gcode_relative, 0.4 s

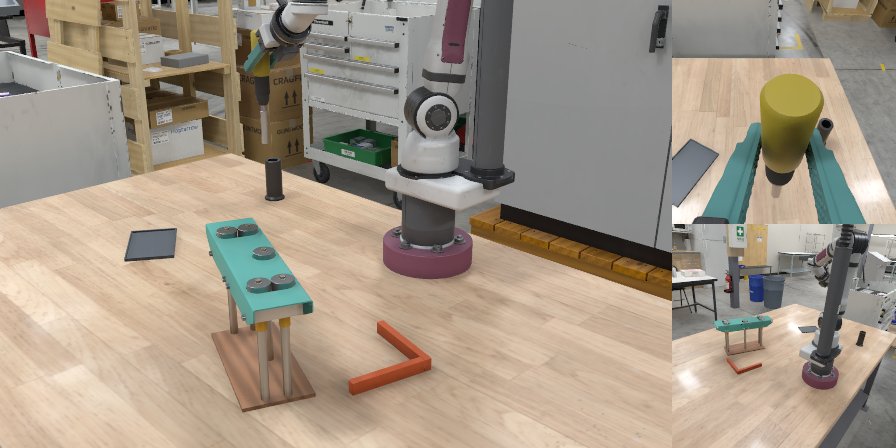R 144 -311 358, -16 -82 -54, -98 18 2, 35. Camera 1021 874 600, -62 -69 -36, -74 67 -2

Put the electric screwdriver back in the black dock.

G91 G1 X4.6 Y-14.5 Z-4.0 A0.1 B0.0 C-1.5 S24.8
